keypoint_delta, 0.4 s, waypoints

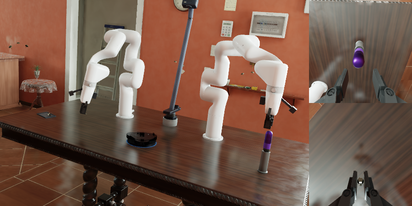R -387 529 1897, -19 98 -7, -31 0 95, 14. L 577 398 1468, -1 100 0, -46 0 -89, 52. Camera 649, 2 23 97, 100 -9 0

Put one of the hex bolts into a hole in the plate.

R659506454449482488454482461 L500500500
